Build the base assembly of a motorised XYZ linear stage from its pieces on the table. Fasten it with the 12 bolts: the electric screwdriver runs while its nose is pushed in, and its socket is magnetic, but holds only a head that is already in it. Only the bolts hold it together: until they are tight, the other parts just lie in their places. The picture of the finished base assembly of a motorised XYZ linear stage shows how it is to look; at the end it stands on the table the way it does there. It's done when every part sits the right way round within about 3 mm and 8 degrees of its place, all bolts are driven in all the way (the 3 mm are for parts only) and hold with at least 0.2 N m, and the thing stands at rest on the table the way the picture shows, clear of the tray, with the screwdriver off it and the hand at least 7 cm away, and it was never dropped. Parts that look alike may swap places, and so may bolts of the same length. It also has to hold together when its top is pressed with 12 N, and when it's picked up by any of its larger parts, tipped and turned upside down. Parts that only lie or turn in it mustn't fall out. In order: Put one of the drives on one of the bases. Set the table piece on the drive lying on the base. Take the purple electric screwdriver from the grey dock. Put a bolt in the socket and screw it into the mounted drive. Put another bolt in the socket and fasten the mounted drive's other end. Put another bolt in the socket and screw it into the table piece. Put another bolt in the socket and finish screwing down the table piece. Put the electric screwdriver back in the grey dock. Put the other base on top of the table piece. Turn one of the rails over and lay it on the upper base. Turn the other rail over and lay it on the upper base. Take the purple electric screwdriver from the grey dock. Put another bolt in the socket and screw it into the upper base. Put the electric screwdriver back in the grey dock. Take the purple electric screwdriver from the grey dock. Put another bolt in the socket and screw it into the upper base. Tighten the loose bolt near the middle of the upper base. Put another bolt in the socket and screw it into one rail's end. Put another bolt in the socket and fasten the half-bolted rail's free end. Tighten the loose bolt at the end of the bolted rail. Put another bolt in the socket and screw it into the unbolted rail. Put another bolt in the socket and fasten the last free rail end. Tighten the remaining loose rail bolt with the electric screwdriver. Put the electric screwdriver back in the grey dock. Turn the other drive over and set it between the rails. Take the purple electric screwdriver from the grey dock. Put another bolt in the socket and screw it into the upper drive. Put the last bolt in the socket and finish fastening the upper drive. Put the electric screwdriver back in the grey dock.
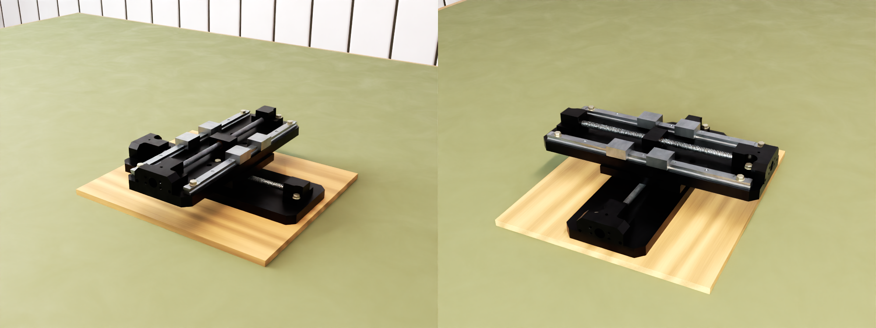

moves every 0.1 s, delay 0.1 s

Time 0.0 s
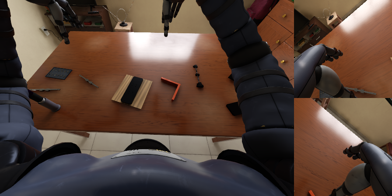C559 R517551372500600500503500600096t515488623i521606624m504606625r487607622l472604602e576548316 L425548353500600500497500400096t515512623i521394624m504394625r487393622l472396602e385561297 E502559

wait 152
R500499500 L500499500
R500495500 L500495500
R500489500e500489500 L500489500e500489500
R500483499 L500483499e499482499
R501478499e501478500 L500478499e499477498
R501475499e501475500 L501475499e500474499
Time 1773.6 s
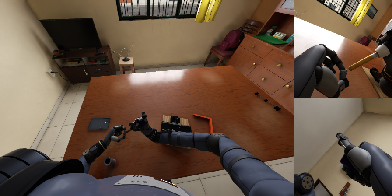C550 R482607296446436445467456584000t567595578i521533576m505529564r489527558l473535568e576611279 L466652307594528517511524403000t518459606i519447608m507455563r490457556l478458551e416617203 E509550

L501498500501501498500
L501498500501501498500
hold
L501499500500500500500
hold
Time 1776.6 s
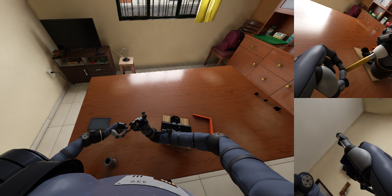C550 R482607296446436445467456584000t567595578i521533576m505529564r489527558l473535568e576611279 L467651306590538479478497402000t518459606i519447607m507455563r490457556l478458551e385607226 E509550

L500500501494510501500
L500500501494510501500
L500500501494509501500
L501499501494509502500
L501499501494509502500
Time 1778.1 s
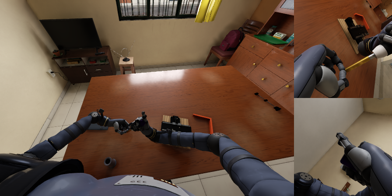C550 R482607296446436445467456584000t567595578i521533576m505529564r489527558l473535568e576611279 L467650305563525426435466432000t518459606i519447607m507455563r490457556l478458551e385607258 E509550

L501500500494509501500
L501500500494509501500t501494496
L502500501494509501500
L502500501494509501500
L501500501494509501500
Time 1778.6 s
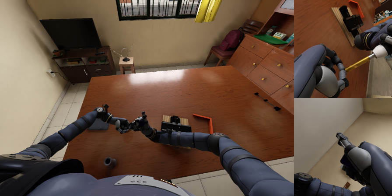C550 R482607296446436445467456584000t567595578i521533576m505529564r489527558l473535568e576611279 L467650305550517415425459448000t518459606i519447607m507455563r490457556l478458551e390609267 E509550

L501500500494509501500
L500500500496507501500
hold
L500500500500501500500i501504498
L500501500
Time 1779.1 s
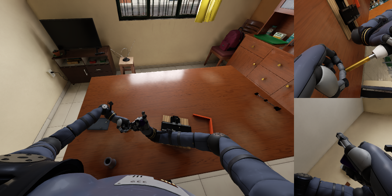C550 R482607296446436445467456584000t567595578i521533576m505529564r489527558l473535568e576611279 L467650305538510408420454462000t518459606i519447607m507455563r490457556l478458551e394611273 E509550

L499502500
L498503500
L497504500
L497505500
L497505500
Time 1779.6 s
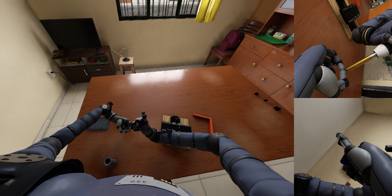C550 R482607296446436445467456584000t567595578i521533576m505529564r489527558l473535568e576611279 L466651305538510408420454462000t518459606i519447607m507455563r490457556l478458551e395611273 E509550

L497505499
L498504499
Lt500495498i500505498
hold
L500500500t500495497i501504498
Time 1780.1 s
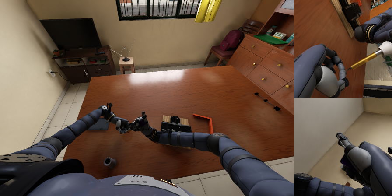C550 R482607296446436445467456584000t567595578i521533576m505529564r489527558l473535568e576611279 L465654305538510408420454462000t518458606i519448607m507455563r490457556l478458551e395611273 E509550

Lt500494497i501505498
hold
hold
Li501505497
Lt501493496
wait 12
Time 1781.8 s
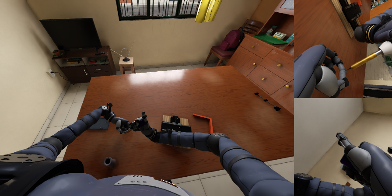C550 R482607296446436445467456584000t567595578i521533576m505529564r489527558l473535568e576611279 L465654305538510408420454462000t518458606i520449607m507455563r490457556l478458551e395611273 E509550

hold
hold
hold
hold
hold
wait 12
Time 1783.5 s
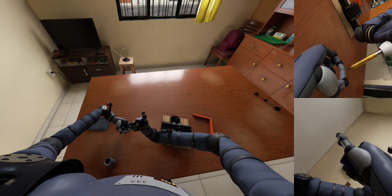C550 R482607296446436445467456584000t567595578i521533576m505529564r489527558l473535568e576611279 L465654305538510408420454462000t518458606i520449607m507455563r490457556l478458551e395611273 E509550

hold
hold
hold
hold
hold
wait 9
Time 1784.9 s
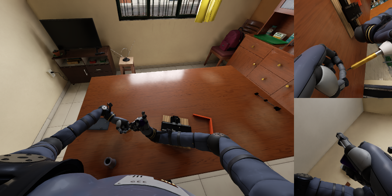C550 R482607296446436445467456584000t567595578i521533576m505529564r489527558l473535568e576611279 L465654305538510408420454462000t518458606i520449607m507455563r490457556l478458551e395611273 E509550

hold
R506494500 L502497501501499500500
R519481501500501498500 L506492506504497499500
R534476503500503496500 L514487509507495499500t500495497i500504498
R544485508500505493500 L529485508508493499500t501494496i501505497
R549498512499506490500 L540484507509492499500
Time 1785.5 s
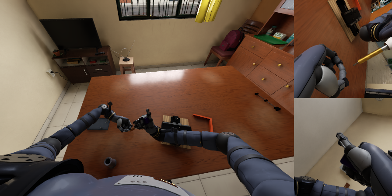C550 R487602296444437446467457584000t567595578i521533576m505529564r489527558l473535568e587607279 L467652307541514410421456458000t518458606i519449607m507455563r490457556l478458551e395611272 E509550

R549504514498506489500 L545486507510492499500t500497498i500502499m500502503r500501502l500501501
R548505514498506489500e540474486 L546488508510492499500t499503499i499496500m500500507r500502506l501502506
R547503514498507490500 L546491509510491499500t499505500i499494501m500501509r500502509l501502505
R546502515497507490500 L546494509510491500500t500506500i499493500m500500505
R545502515497507490500 L547496509511491500500i499496500m499500502r500501505l500500502
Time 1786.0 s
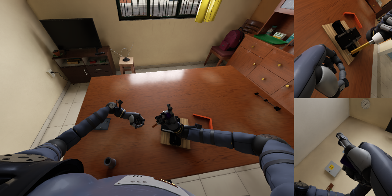C550 R511602303428447455470466589000t567595578i521533576m505529564r489527558l473535568e610593271 L489645312553528420427466441000t518459606i519447607m507456567r490459560l479460554e399615272 E509550

R546502515497507489500 L547496510511491500500t500504500i499497500m499500502r500500502
R547503514496506489500e525473482 L546498509510491501500r500500501l500500502
R548503512496506490500 L546500509510491502500m500500502l500500502
R548503512496507490500 L547501508511491502500m500500502
R546503513496507490500 L548502508511492501500
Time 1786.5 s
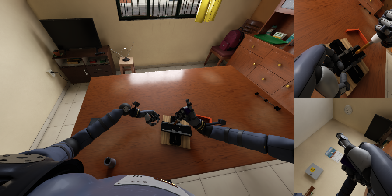C550 R536604312414460469476478594000t567595578i521533576m505529564r489527558l473535568e624580261 L514644318564542436438478425003t517466606i518440608m506456573r490460566l479460558e411620276 E509550

R542505513496506491500 L547506506510492502500l500501501
R533507511497504493500 L546509506510491503500
R518511505499502496500 L545511507510491503500
R505511501500501498500 L543513507509492503500
L538514506508493503500
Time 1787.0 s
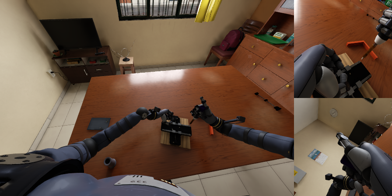C550 R557609319406473480483488598000t567595578i521533575m505529564r489527558l473535568e629573254 L542647323571556457452493412003t517466606i518440608m506456574r490460566l478461560e430626277 E509550

R499501500 L528513505507494502500
L514513502
L503512501
hold
L499502500
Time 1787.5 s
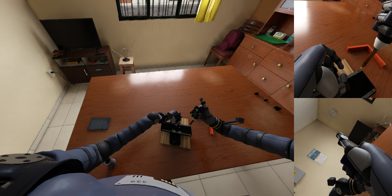C550 R557611319406473481484488598000t567595578i521533575m505529564r489527558l473535568e629574254 L555654326572561468459500409003t517466606i518440608m506456574r490460566l478461560e443628274 E509550

hold
hold
hold
hold
hold
